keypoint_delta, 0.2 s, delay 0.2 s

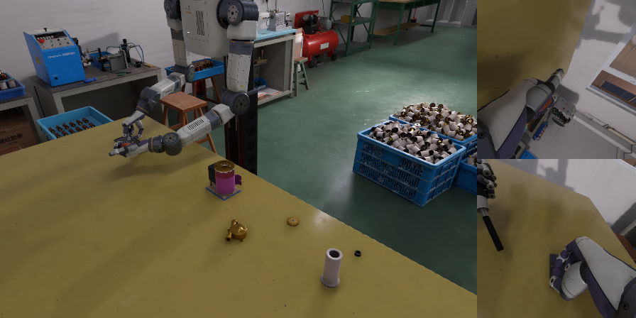R -501 693 1377, 5 95 -30, -89 -10 -45, 0, tips 18 40 106, 19 53 107, 7 45 63, -10 43 56, -22 42 51. L -491 563 1149, -81 -53 26, 59 -73 36, 0, tips 65 -95 80, 22 -51 83, 5 -48 82, -12 -44 79, -30 -50 79. Base. Camera 712, -1 50 86, 100 2 0

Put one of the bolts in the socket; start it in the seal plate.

R536506497498482453494483462t500506497i501494496m500500500r500500500l500500500 L500499500499501501499501501t499500501i500500497m500500497r500500497l500499500 B500500500
